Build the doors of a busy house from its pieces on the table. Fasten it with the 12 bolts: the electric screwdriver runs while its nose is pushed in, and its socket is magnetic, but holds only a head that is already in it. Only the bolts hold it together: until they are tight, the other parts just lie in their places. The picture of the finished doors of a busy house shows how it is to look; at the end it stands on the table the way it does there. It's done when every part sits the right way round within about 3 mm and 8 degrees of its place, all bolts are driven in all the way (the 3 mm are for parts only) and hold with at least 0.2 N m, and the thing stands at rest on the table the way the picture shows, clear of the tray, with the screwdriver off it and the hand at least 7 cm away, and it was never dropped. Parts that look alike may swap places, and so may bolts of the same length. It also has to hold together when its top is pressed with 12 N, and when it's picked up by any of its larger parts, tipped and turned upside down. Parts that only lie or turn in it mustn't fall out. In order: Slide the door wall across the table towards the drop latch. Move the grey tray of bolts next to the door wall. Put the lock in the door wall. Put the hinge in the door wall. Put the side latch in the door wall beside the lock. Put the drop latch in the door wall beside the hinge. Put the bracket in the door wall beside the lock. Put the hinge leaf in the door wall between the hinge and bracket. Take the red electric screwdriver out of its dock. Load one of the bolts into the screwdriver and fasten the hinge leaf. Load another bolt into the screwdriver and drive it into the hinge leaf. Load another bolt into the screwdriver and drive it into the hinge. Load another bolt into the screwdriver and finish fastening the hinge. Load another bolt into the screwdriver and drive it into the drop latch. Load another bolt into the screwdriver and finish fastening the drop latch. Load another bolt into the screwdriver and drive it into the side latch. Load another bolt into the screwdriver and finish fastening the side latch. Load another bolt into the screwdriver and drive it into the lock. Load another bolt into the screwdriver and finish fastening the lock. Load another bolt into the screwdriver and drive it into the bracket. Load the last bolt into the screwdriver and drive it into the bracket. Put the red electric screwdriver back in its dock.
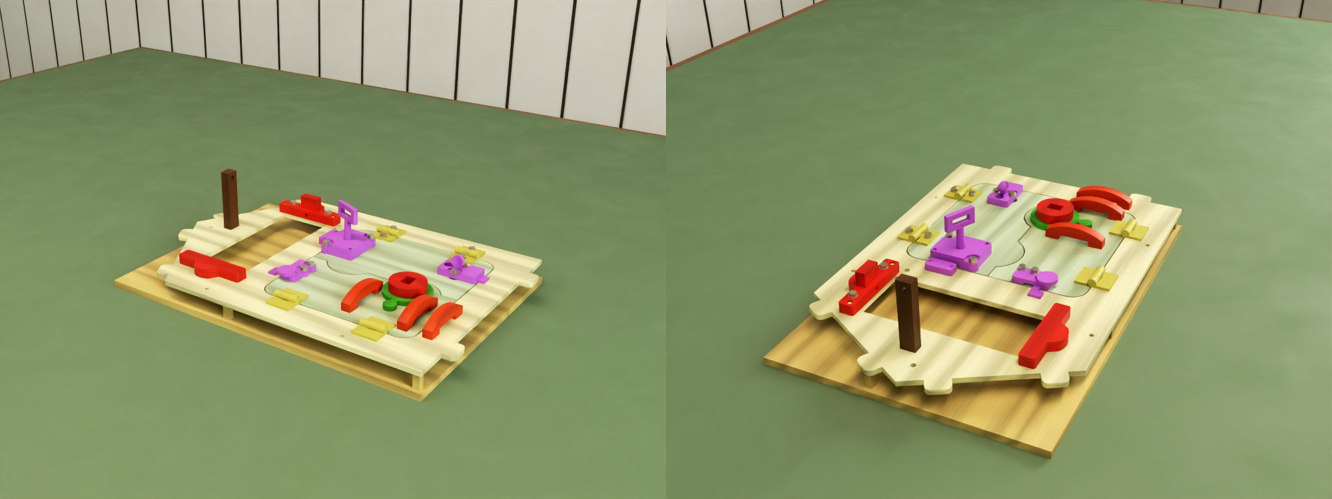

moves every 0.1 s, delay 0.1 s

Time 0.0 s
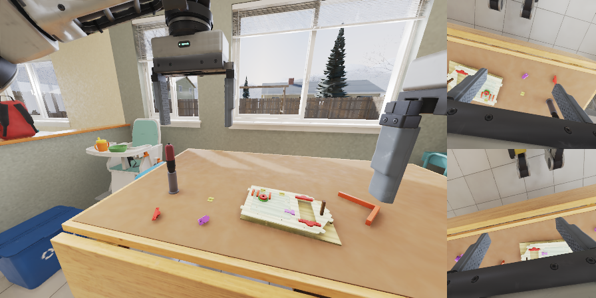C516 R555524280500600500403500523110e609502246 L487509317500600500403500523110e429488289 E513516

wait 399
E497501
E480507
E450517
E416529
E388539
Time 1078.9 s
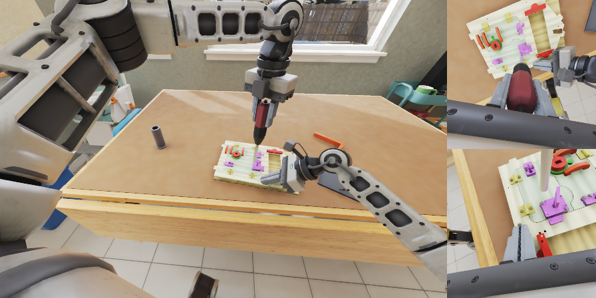C542 R533607327433571524534500594002e599578249 L527558341501600501571499430034e458505318 E520542

R504465506
R501459511
R497454515
R495458523 L494494505499500496500
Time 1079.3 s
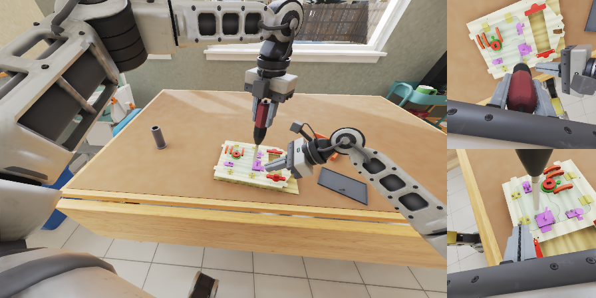C542 R534591330433571524534500594002e601572253 L527558341501600501571500430034e458505318 E520542

R493466532 L484485514497500491500
R490485538 L475484523495499487500
R488505540 L472490528494499484500
R491524535 L471496530494500483500
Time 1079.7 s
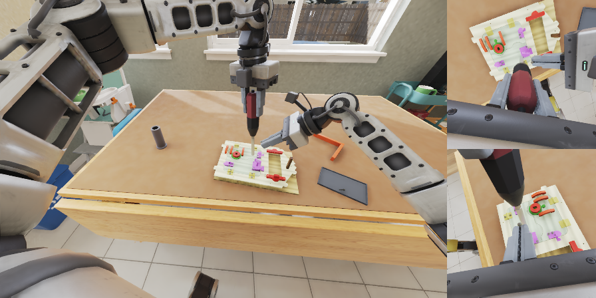C542 R531580345433571523533501594002e594563266 L519553348516599496570485431034e448506319 E520542

R494536527 L471497530494500482500
R496537518 L474498527494500483500
R497531512 L477500524495500485500
R499520506 L486504516496500489500
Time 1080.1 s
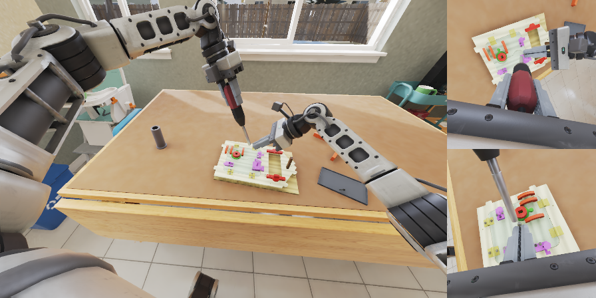C542 R528594355433570523533500594002e583563273 L507553361541590487563461433034e434515320 E520542

R500509502 L496510505
L502509499
L501504498500500500500
hold
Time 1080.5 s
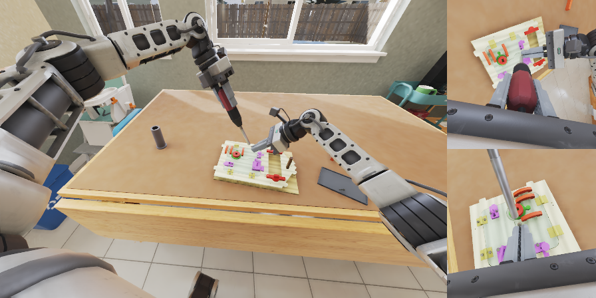C542 R528597356433571524534500594002e581564273 L505557364547587485561456434034e430519321 E520542

L500499500500500499500
hold
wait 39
L501499499
L504500500
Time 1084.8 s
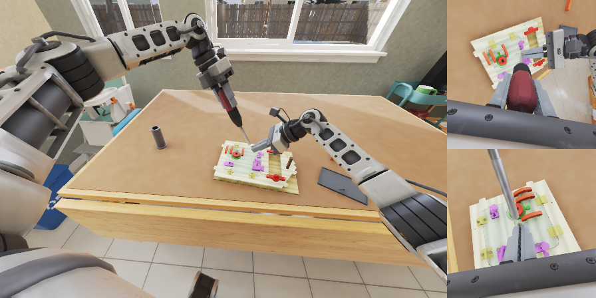C542 R528597356433571524534500594002e581564273 L505557364547587485560455434034e430520321 E520542

L505502500
R500499500 L505503500
L504503500
L503502499
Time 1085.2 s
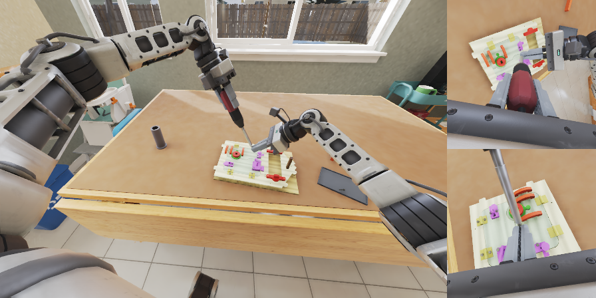C542 R528597356433571524534500594002e581564273 L507558364547587485560455434034e431520321 E520542

L501502499
L500502499
L499503500
L499503500
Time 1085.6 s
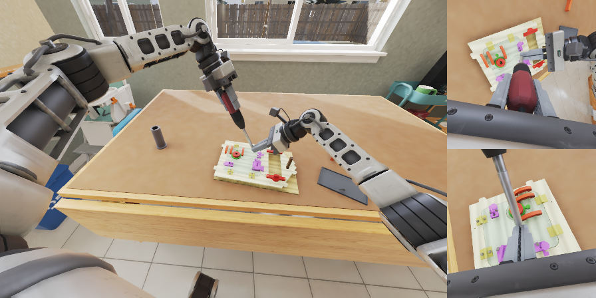C542 R528598356434571524534500594002e581564273 L508559363548587485560455434034e432521321 E520542

L499502500
R499497500 L498502501
R499497500501499503500 L499502500
R499498501503499506500 L501501500
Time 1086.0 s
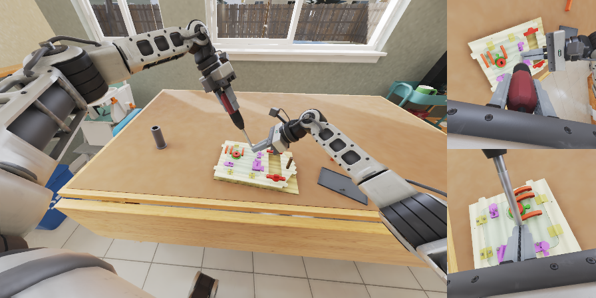C542 R528598356434571524534500594002e581564273 L507560364548586484560454434034e431521321 E520542

R499498501504500508500 L503500499
R499498500504500509500
R499498500503500507500 L502501498500500500500
R499498500502500504500 L503502499
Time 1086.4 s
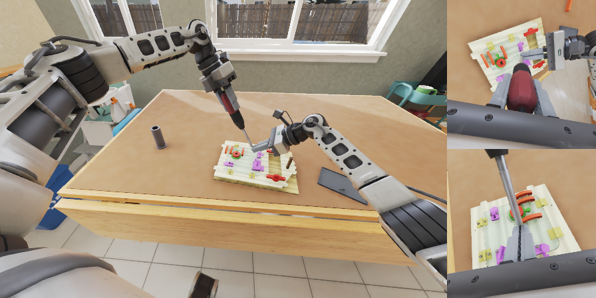C542 R528598356427563526533499594002e581567271 L508559364548586484560455434034e431521321 E520542

L504503498
L505505497
hold
hold
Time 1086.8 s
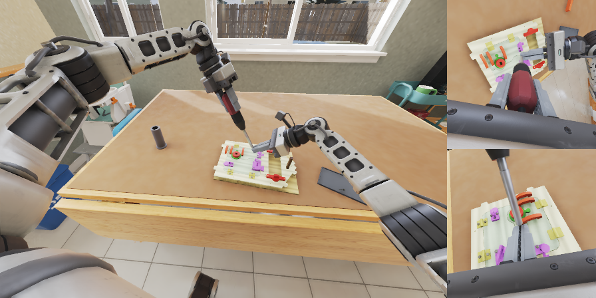C542 R528598356426561527534499594001e582568271 L509561363547587485560455434034e432521321 E520542

L500500499
L498498500
L498497500
L499498500
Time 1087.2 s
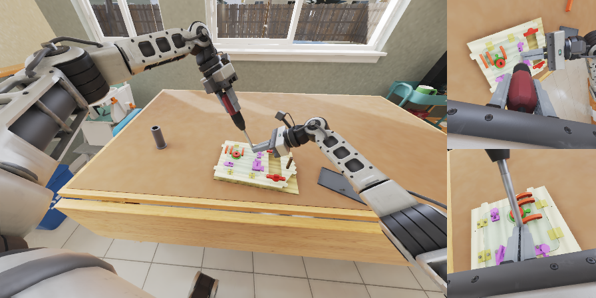C542 R528598356425561527533499594001e582568271 L508560363548586485560455434034e431521321 E520542

hold
hold
hold
hold
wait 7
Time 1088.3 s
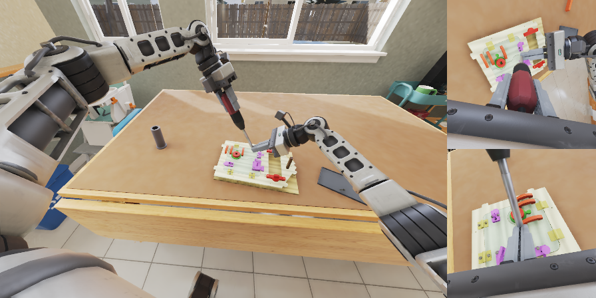C542 R528597356425561527533499594001e582568271 L508560363548586484560455434034e431521321 E520542

hold
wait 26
R499500500500500500515
R499500500500500500509
hold
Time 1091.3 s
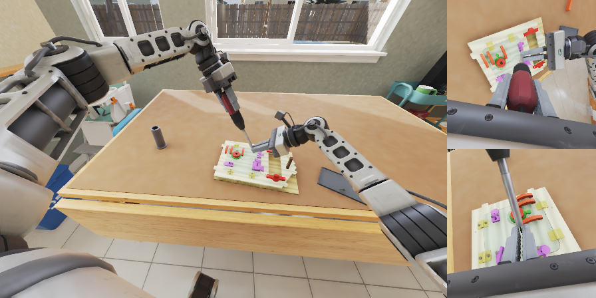C542 R527597357425561527533499594016e582568271 L508560363548587484560455434034e431521321 E520542

hold
R502500499 L499497500
R509494496 L496490501
R516487493497502500500e513501493 L494483501500500500500e499489498
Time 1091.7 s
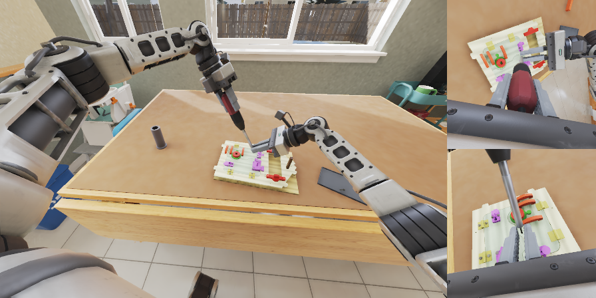C542 R528597356425561527533499594010e582568271 L508560363548587484560455434034e431521321 E520542

R524482490489511500500 L503478494502500503500
R530480487479520499500 L514478484503500507500
R534479485473526498500 L525479476504500510500
R534480484470529498500 L529483472504500511500
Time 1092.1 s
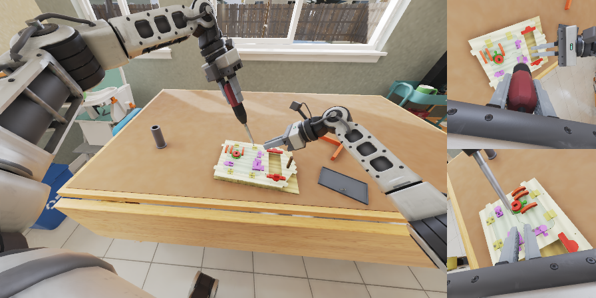C542 R539589352432567528552518584010e590566267 L511550359541590487563462433034e433515320 E520542

R534482484470531499500 L531487470504500512500
R534485483471532499500 L532490470504500512500
R534488483472533498500 L533497470504500512500
R534491483473534497500 L532504471504500512500
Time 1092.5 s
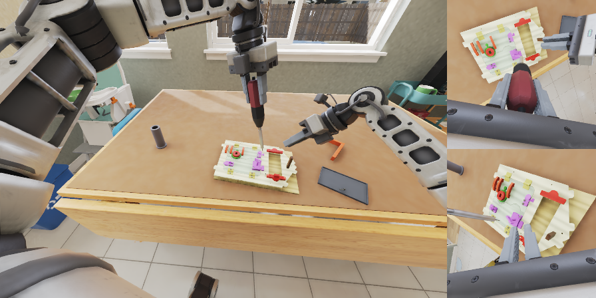C542 R554581344446581524582544537010e599558264 L524546346523597493569479431034e446506319 E520542

R534495484475536497500 L530510473504500512500
R534499484477537496500 L527515475504500511500
R534504484479537495500e509495492 L523519479503501508500
R534509484481538495500 L517521485502501506500
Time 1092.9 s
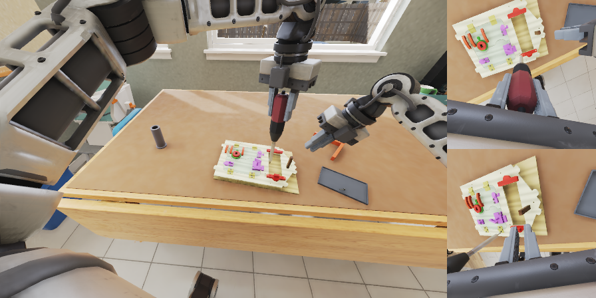C542 R569580338462591518587542473010e605552261 L537552335506600499571495430034e463502316 E520542

R534517485483540494500 L509521493501500503500
R535523485484540493500 L503518498
R534528484486540493500 L499510500500500500500
R533531484488540492500
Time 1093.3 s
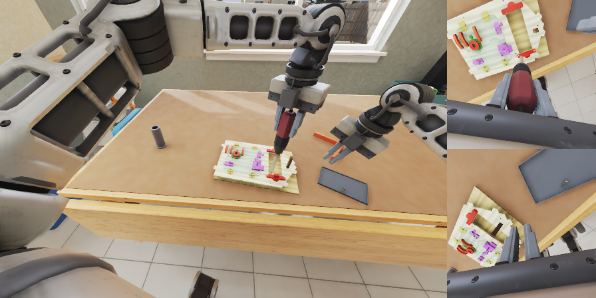C542 R585588331480597511557521420010e609552257 L541561332502600501571499430034e469505315 E520542

R531534484490539491500
R528532485491536491500
R523526487493529493500
R518518490495520495500
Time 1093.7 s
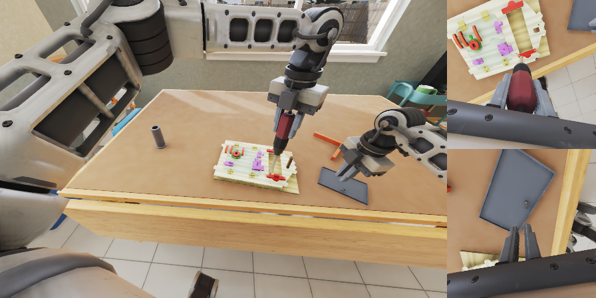C542 R597602324497600503506503400010e611556252 L540561332502600501571499430034e469506316 E520542

R510509495497510498500
hold
R499499500500501500500
hold
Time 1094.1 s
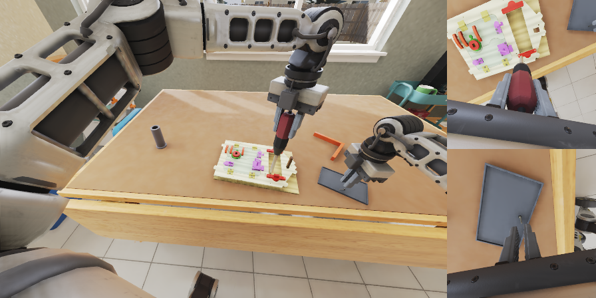C542 R601605322500600500493500400010e611557251 L540561332502600501571499430034e469506316 E520542

hold
hold
hold
hold
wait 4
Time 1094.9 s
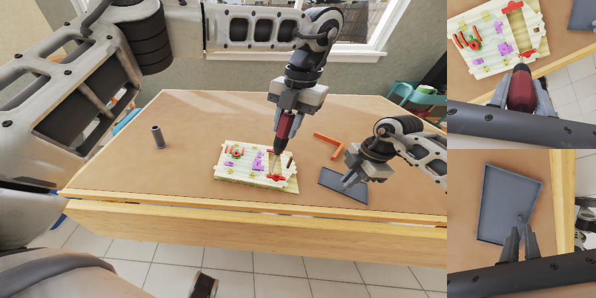C542 R601605322500600500492500400010e611557251 L540561332502600501571499430034e469506316 E520542

hold
hold
hold
hold
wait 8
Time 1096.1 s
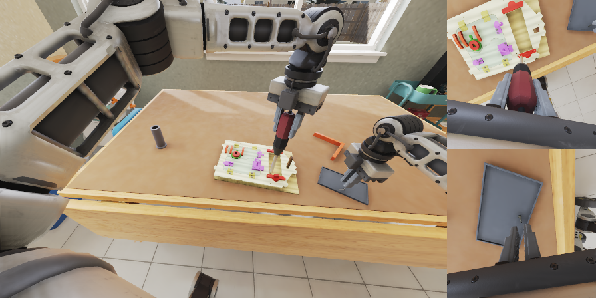C542 R601605322500600500492500400010e611557251 L540561332502600501571499430034e469506316 E520542

hold
hold
hold
hold
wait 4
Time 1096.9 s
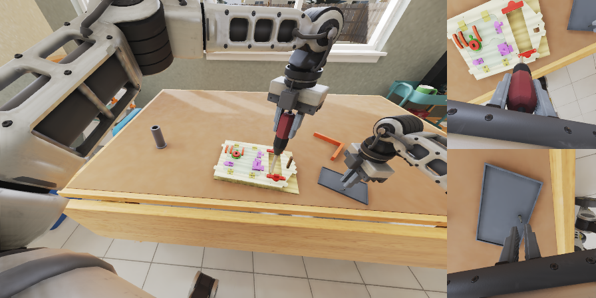C542 R601605322500600500492500400010e611557251 L540561332502600501571499430034e469506316 E520542

hold
hold
hold
hold
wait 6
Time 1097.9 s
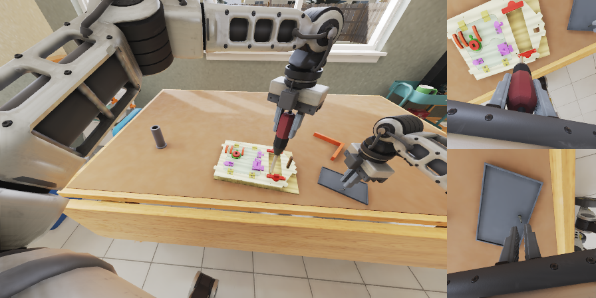C542 R601605322500600500492500400010e611557251 L540561332502600501571499430034e469506316 E520542

hold
hold
hold
hold
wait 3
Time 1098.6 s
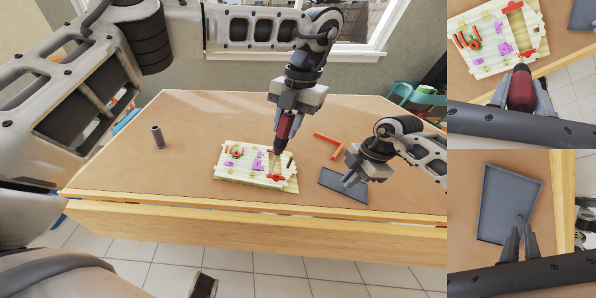C542 R601605322500600500492500400010e611557251 L540561332502600501571499430034e469506316 E520542

hold
hold
hold
hold
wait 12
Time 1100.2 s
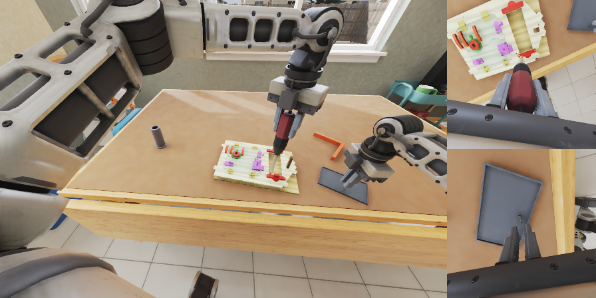C542 R601605322500600500492500400010e611557251 L540561332502600501571499430034e469506316 E520542

hold
hold
hold
hold
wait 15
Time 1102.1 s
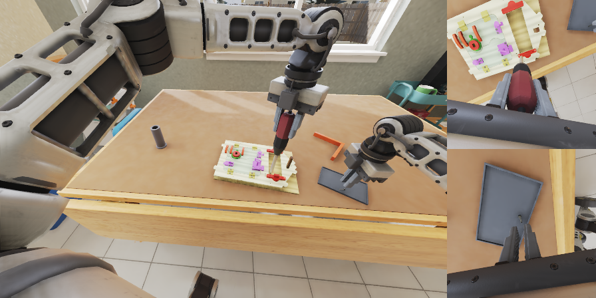C542 R601605322500600500492500400010e611557251 L540561332502600501571499430034e469506316 E520542

hold
hold
hold
hold
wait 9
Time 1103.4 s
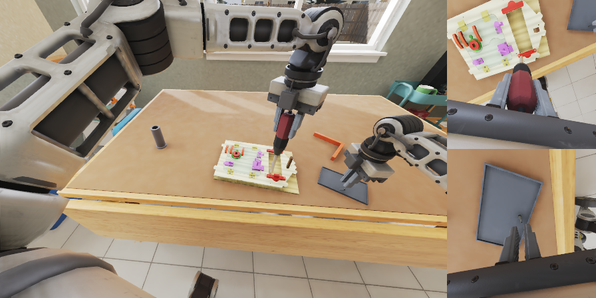C542 R601605322500600500492500400010e611557251 L540561332502600501571499430034e469506316 E520542

hold
hold
hold
hold
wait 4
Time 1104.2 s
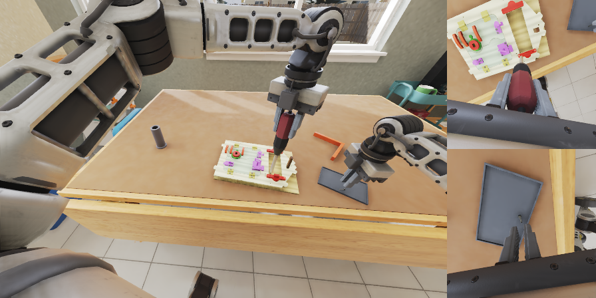C542 R601605322500600500492500400010e611557251 L540561332502600501571499430034e469506316 E520542

hold
hold
hold
hold
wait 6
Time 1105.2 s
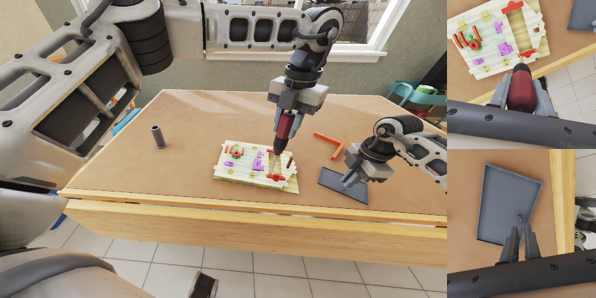C542 R601605322500600500492500400010e611557251 L540561332502600501571499430034e469506316 E520542

hold
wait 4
R501501500
R505506500
R509511500
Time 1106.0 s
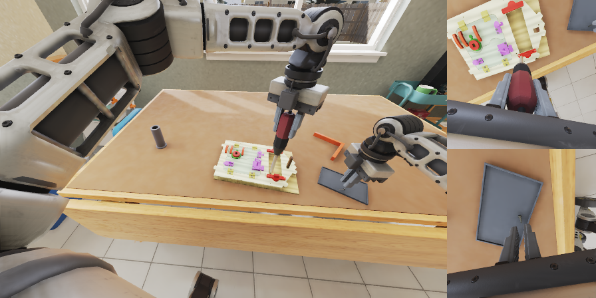C542 R601605322500600500492500400010e611557251 L540561332502600501571499430034e469506316 E520542

R511513499
R509512499
R506511499
R503509499
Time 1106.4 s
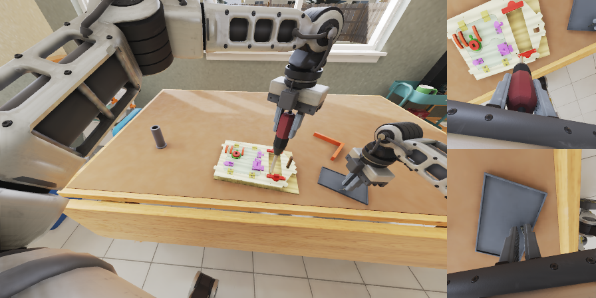C542 R605611322500600500492500400010e611558250 L540561332502600501571499430034e469506316 E520542

R501508499
R500507500
R500504500
R500502500
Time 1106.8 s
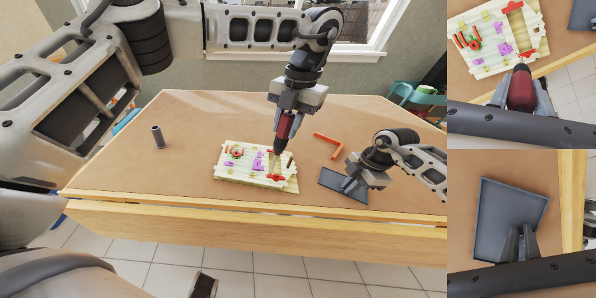C542 R606614322500600500492500400010e611560250 L540561332502600501571499430034e469506316 E520542

hold
hold
hold
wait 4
R500502500500500500490
